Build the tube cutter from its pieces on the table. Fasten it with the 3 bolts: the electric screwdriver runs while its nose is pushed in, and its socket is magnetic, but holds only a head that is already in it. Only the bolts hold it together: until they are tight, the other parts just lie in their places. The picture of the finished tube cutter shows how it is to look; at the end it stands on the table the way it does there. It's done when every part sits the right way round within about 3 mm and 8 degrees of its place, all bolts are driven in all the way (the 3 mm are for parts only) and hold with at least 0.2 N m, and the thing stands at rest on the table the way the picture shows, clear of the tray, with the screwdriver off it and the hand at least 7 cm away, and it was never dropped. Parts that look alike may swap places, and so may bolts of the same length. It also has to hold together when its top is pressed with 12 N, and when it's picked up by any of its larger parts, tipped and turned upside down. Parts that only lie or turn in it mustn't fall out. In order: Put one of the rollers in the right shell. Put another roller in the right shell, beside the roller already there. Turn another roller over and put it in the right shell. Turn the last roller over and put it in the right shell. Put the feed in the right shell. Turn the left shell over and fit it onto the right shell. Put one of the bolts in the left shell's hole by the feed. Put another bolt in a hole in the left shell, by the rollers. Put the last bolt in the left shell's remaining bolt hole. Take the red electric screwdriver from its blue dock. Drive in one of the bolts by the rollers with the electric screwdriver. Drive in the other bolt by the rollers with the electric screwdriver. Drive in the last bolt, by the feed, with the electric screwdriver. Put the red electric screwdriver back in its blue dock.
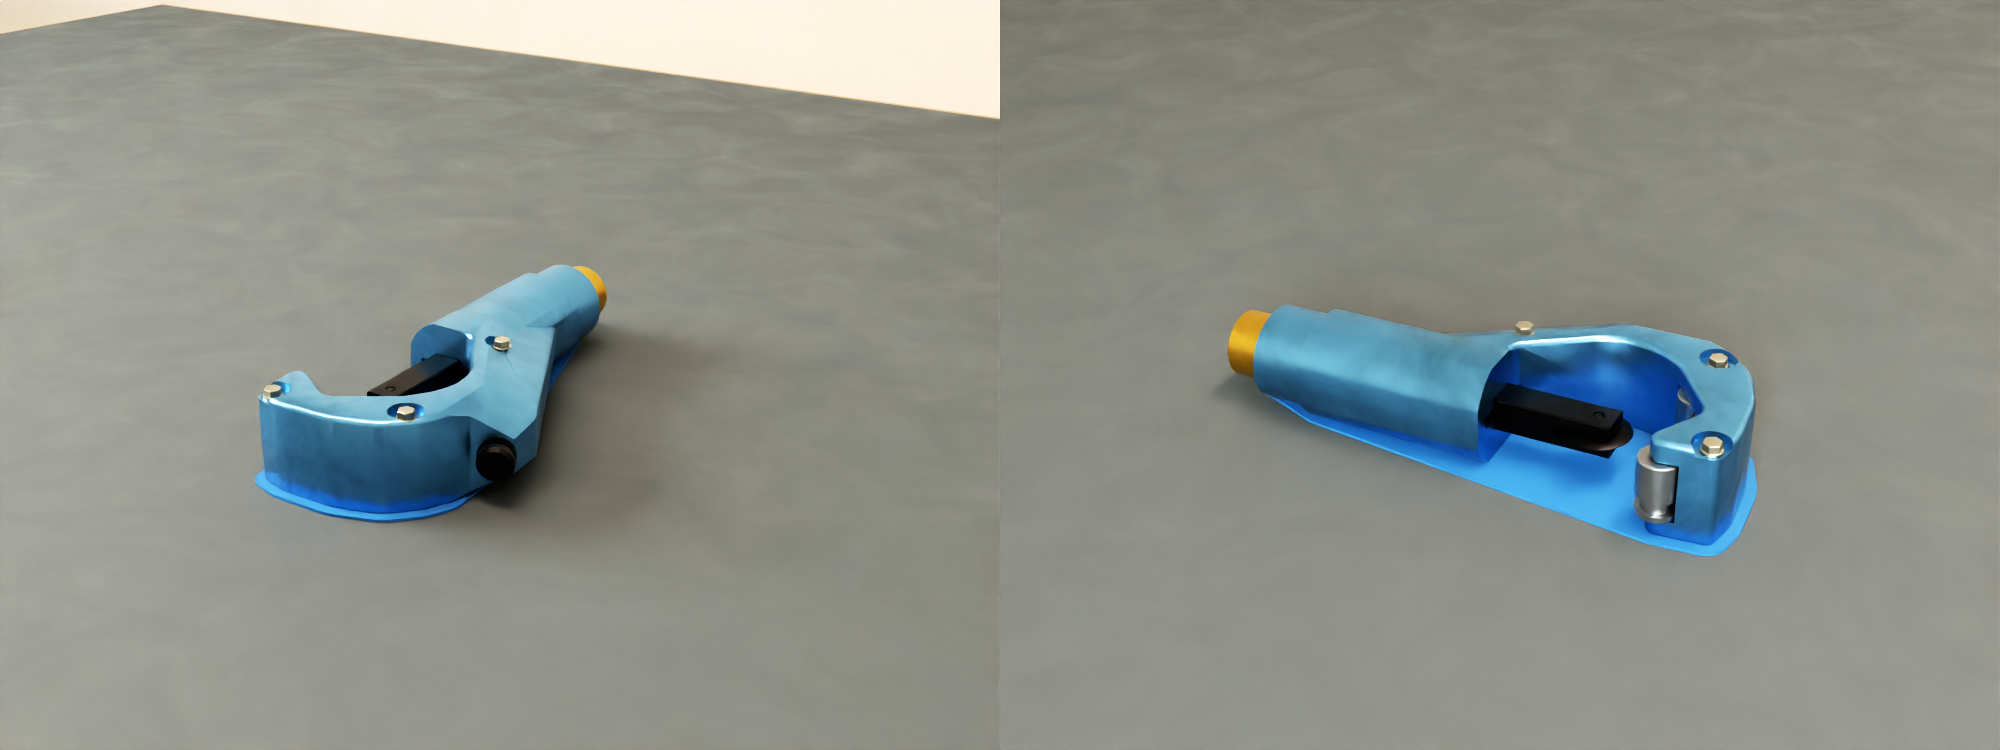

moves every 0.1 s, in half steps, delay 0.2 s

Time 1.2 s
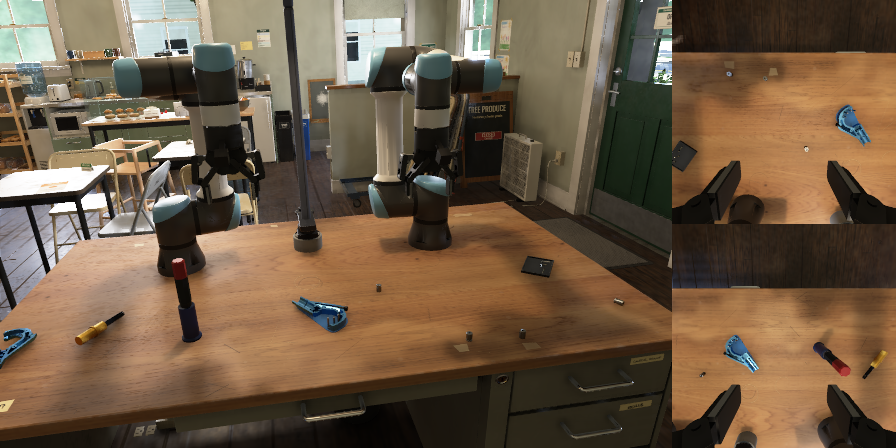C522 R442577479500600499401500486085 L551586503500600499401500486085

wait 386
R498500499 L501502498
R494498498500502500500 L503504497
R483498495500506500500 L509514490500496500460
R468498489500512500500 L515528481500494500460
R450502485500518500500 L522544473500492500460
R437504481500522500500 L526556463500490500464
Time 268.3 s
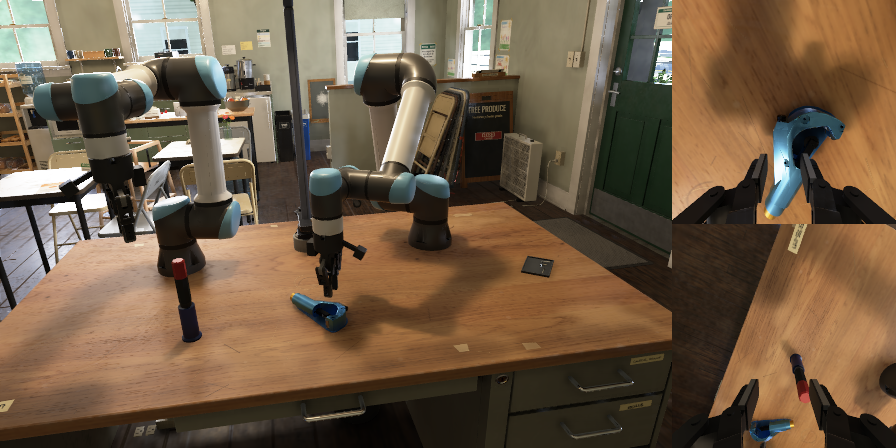C522 R390587466500600499447501585054 L490648509500600498467498406036

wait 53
L500498500
L500496500500500500476
L507488498500502500500
L516482494501506502500
L535478486501514504500
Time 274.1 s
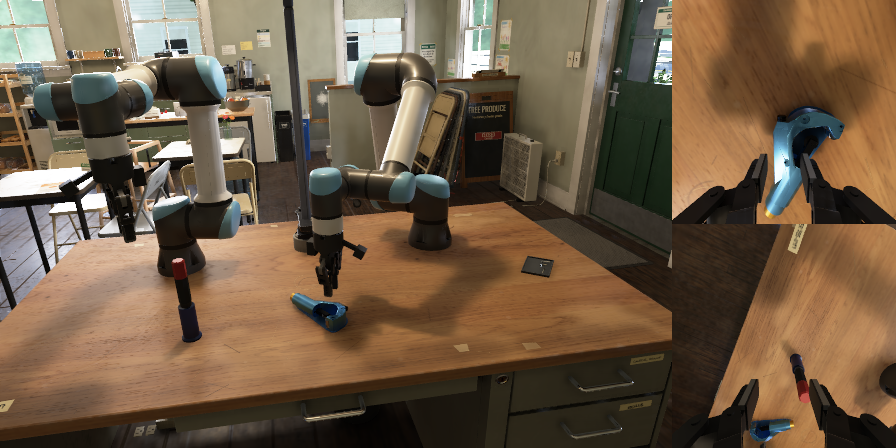C522 R390587466500600499447501585054 L491648509500600498467499405034

L558478478500520506500
L576478472502526509500
L584482470501530511500
L588486473499532510500
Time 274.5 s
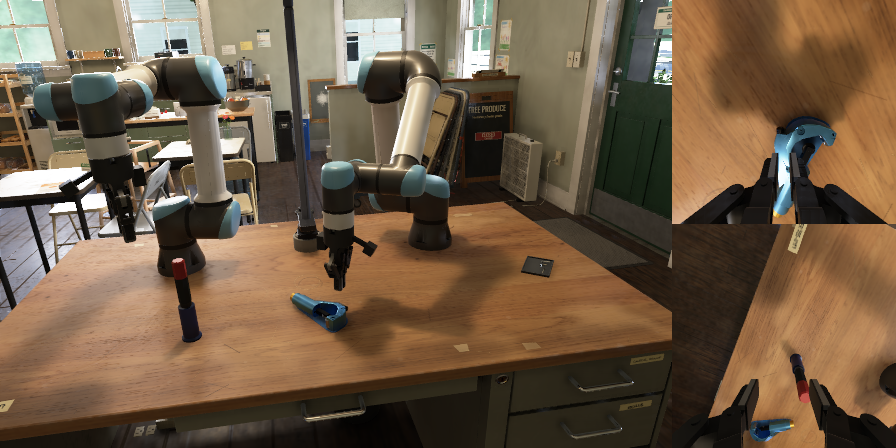C522 R390587466500600499447501585054 L498643506497600499458498409012

L591490476498532508500
L590490480497530505500
L593492485495532503500
L594492488494534500500
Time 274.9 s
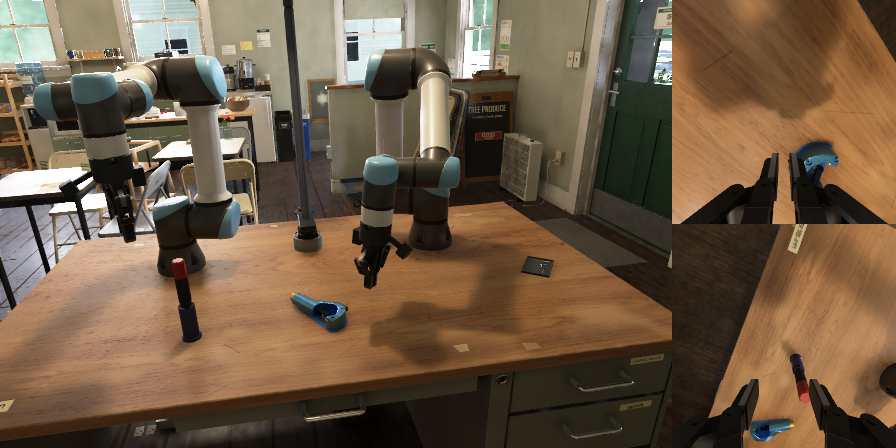C522 R390587466500600499447501585054 L518640501489599500438493422012

L595494492494534500500
L596496496492534498500
L596498498493534496500
L595498502494534492500
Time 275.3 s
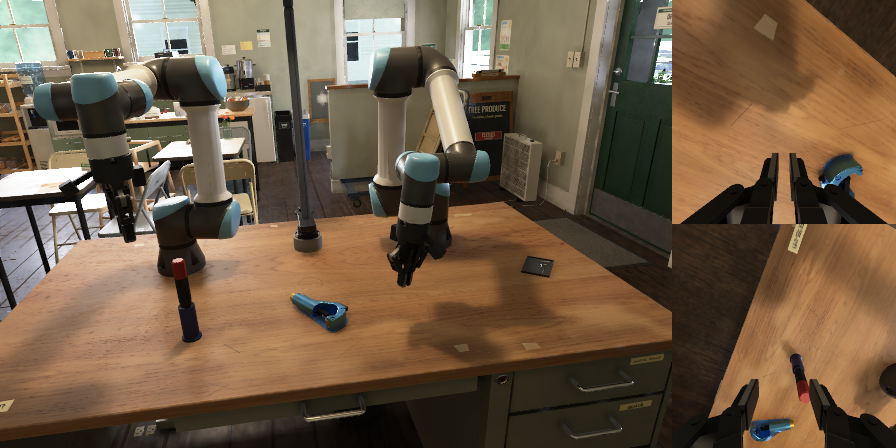C522 R390587466500600499447501585054 L539638498487599498421488440012

L595498508494534490500
L593500514494534490500
L592502518495534488500
L588502519496532484500
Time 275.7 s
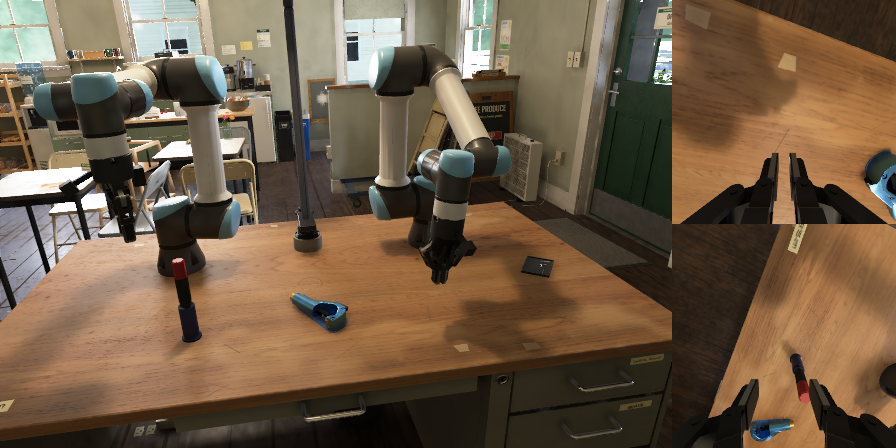C522 R390587466500600499447501585054 L560638499490599496408489463012

L588502521498532483500
L584502526501532482500
L581504530501532480500
L577504531504532478500
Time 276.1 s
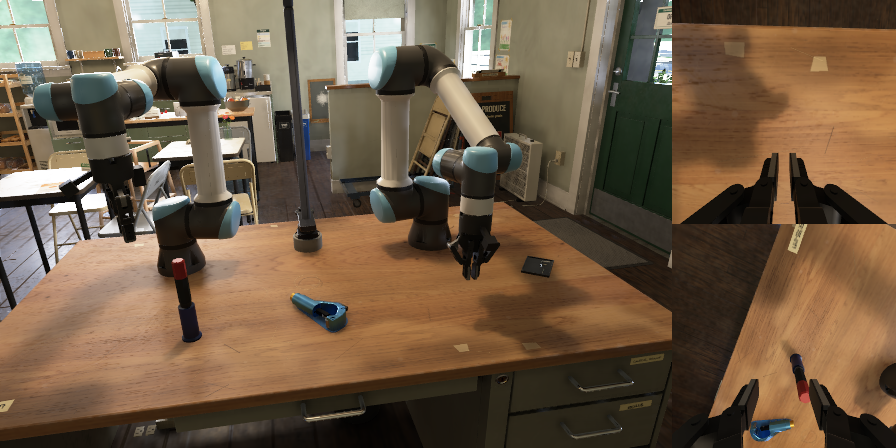C522 R390587466500600499447501585054 L580638504498600494401498488012

L571506535506530477500
L571504537508530477500
L566506538510528478500
L564508542512528476500
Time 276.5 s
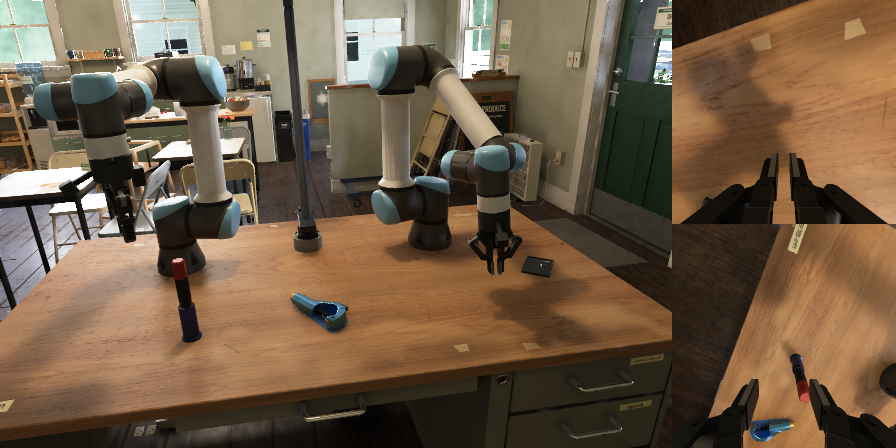C522 R390587466500600499447501585054 L597639511512599495402512513012

L559508542515526475500
L557508542517524475500
L555506541519524476500
L551508542523522477500
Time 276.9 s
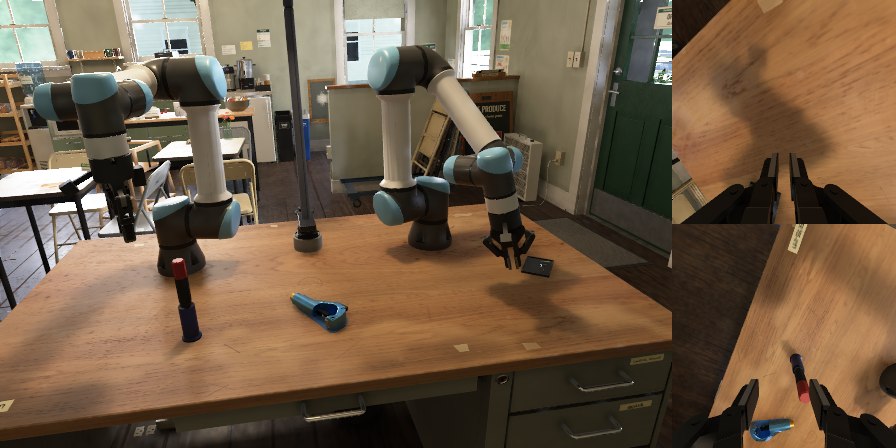C522 R390587466500600499447501585054 L611641520527596500410525535012

L547510543525522478500
L543510542525520478500
L540510544526518478500
L538510543528516479500
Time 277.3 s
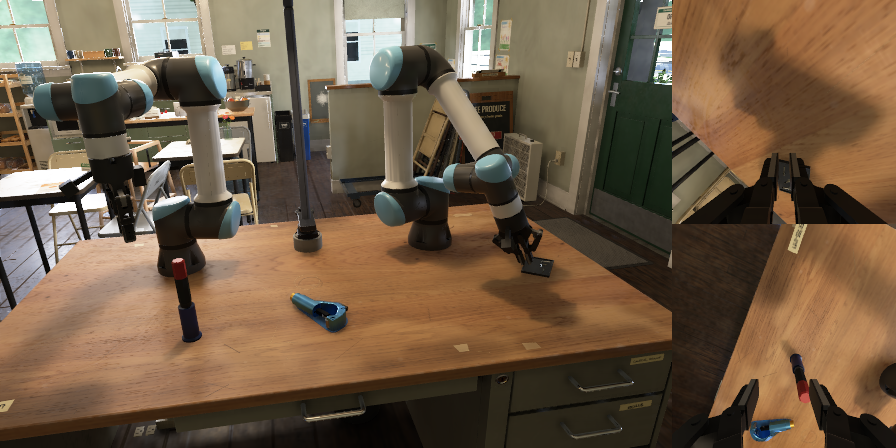C522 R390587466500600499447501585054 L623642530543590509422532554012

L534512542530516479500
L531510541530514481500
L528512543529512483500
L528514543533510484500
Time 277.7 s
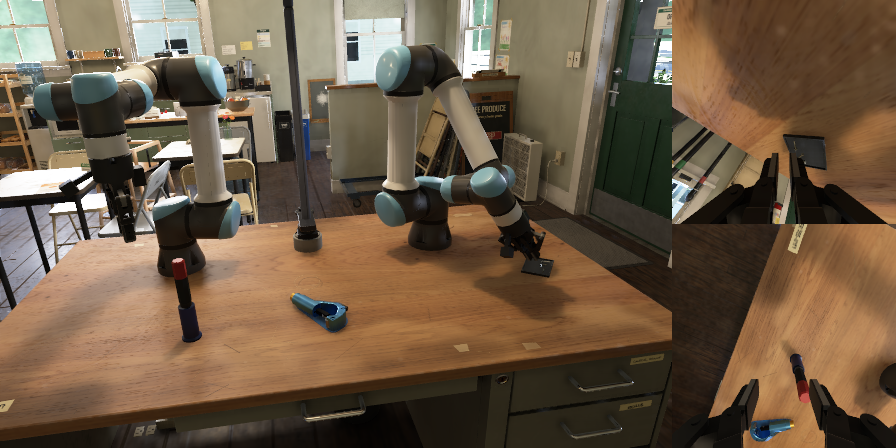C522 R390587466500600499447501585054 L631645540557580520435529570012

L524514542535510484500
L523514539533508484500
L521516539533506484500
L520520534530506487500
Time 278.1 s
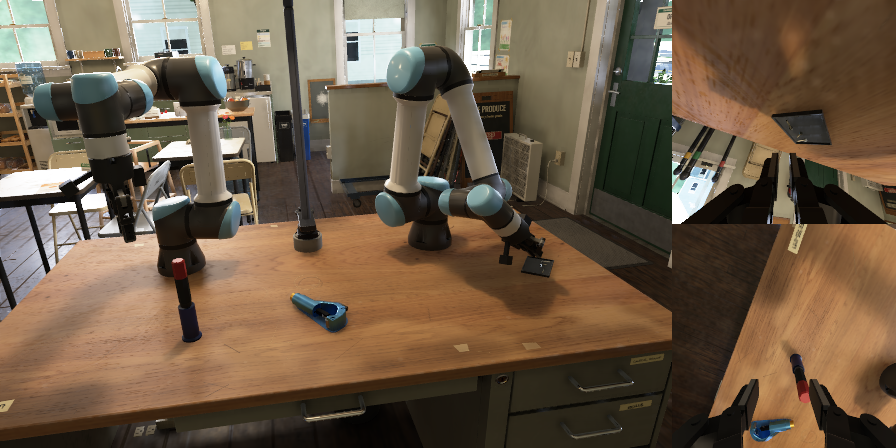C522 R390587466500600499447501585054 L637648549567567532444517581012

L521522530523504490500
L519524524515502491500
L515524514507502496500
L511520507
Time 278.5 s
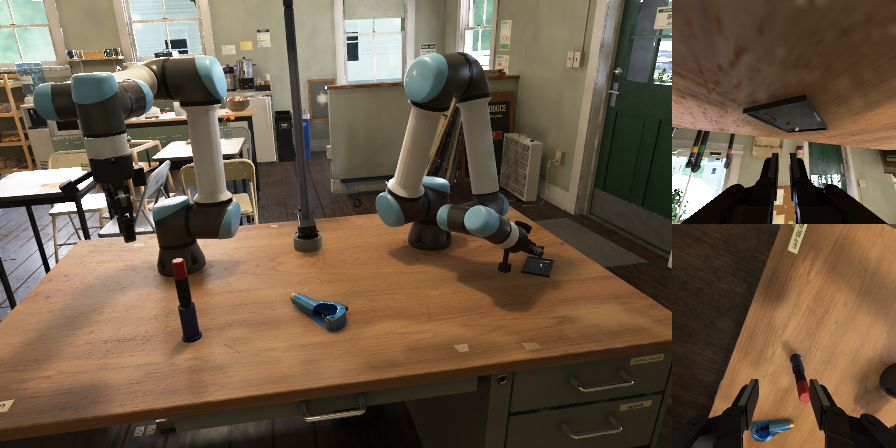C522 R390587466500600499447501585054 L642652557574553542449503586012

L507514504
L504504501501500498500
L500502500
hold
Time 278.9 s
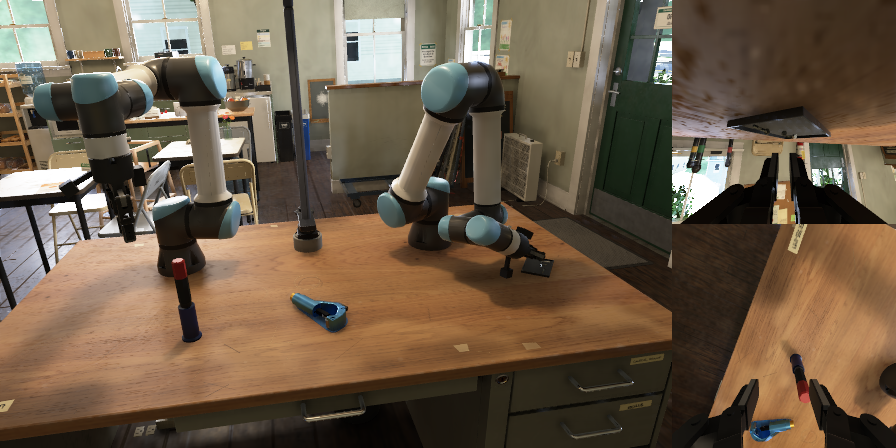C522 R390587466500600499447501585054 L644656559575550543449501586012

hold
hold
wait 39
L501502502
L503504503500502500500
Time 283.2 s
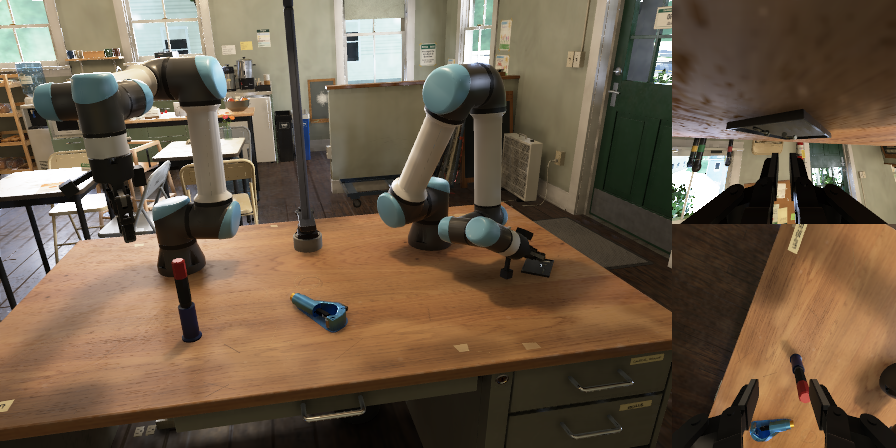C522 R390587466500600499447501585054 L644656559575550543449501586012

L505510503500506500500
L509518506499510502500
L511522507499510502500
L511520505500508500500
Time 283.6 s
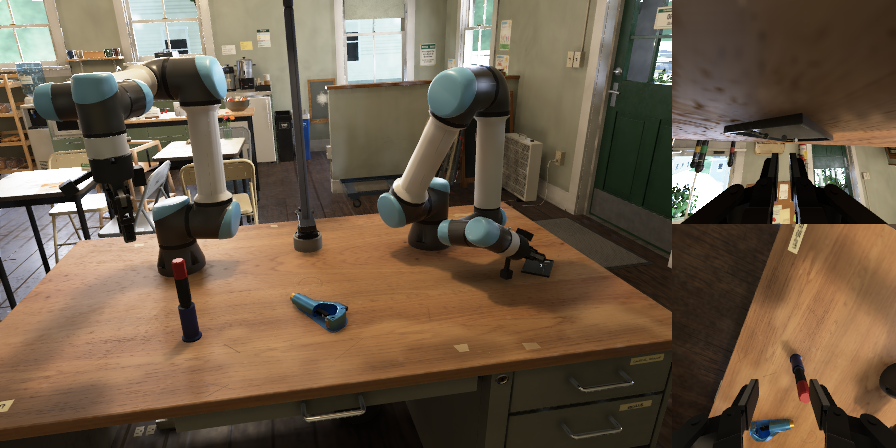C522 R390587466500600499447501585054 L645658560576550541452501588012

L507514504
L503508503
L502504501
hold
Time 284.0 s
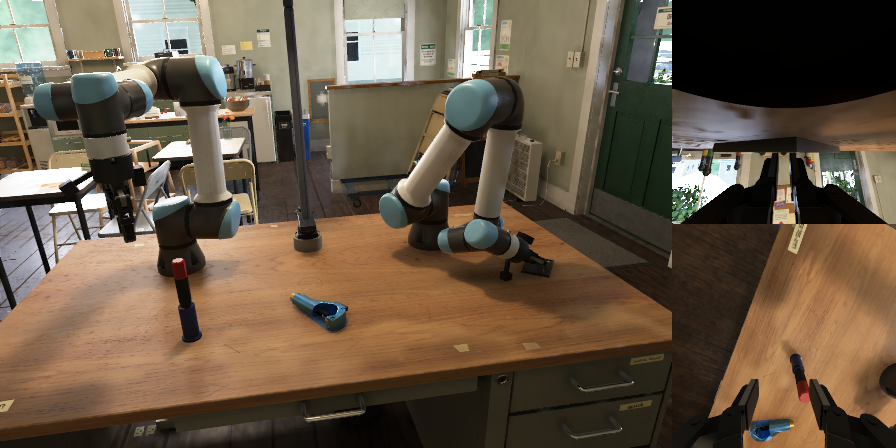C522 R390587466500600499447501585054 L647661561577551538456501590012

hold
L500500500498500499488
hold
hold
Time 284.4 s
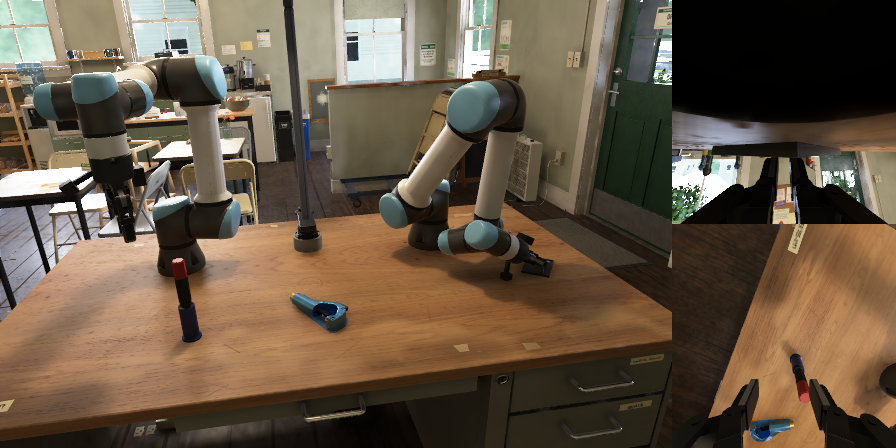C522 R390587466500600499447501585054 L647662561578551537456501590011

hold
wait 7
L500498500
L500496500
L498490499
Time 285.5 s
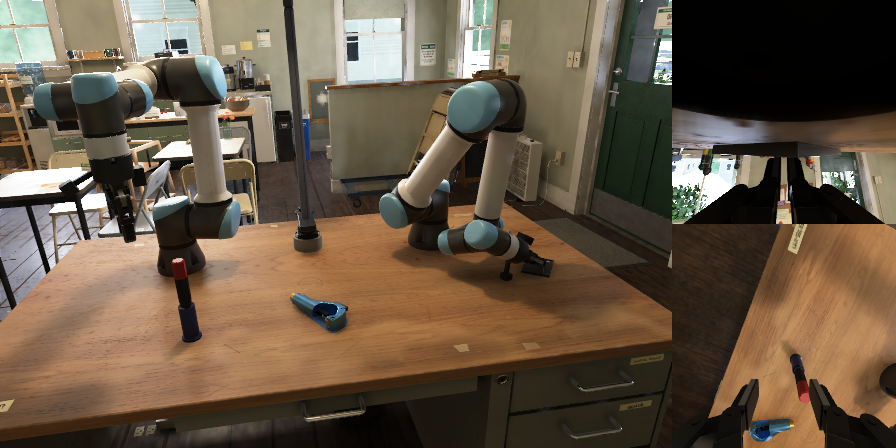C522 R390587466500600499447501585054 L647662561578551537456502590006

L494482498
L483474495497498503500
L465468491494496509500
L446466486491496512500
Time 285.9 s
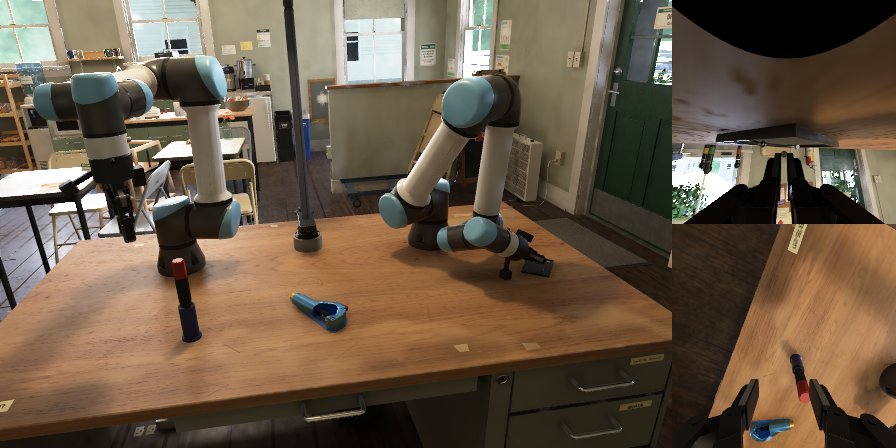C522 R390587466500600500447500585054 L646659561578551537456502590006

L429468479486494515500
L417470476483492518500
L412474475484490523500
L410476474482490522500
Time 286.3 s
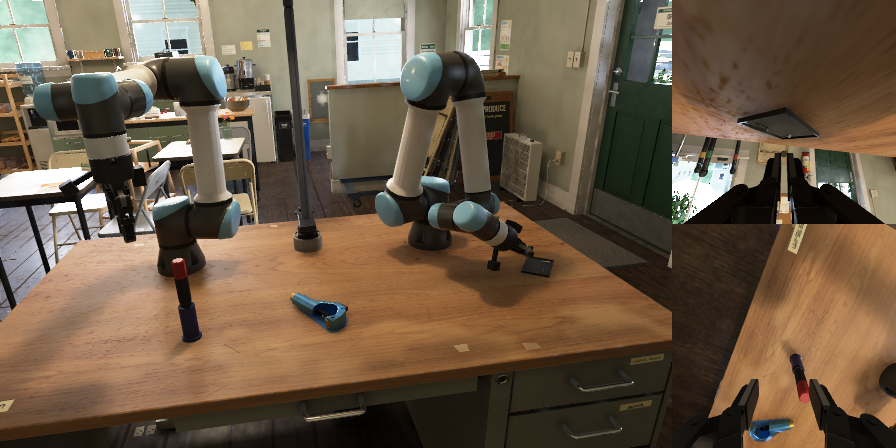C522 R390587466500600500447500585054 L633652557572560535453506588006

L405476475482490522500
L404480473481490524500
L406484471482488522500
L406488471482490522500
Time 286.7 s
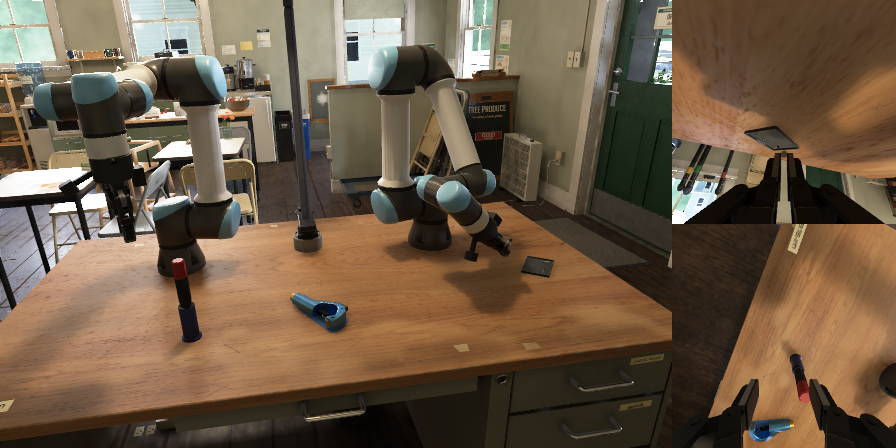C522 R390587466500600500447500585054 L613647551561573530446510584006

L406488471482490522500
L406488471482490522500
L404488471482490522500
L406492471484490521500
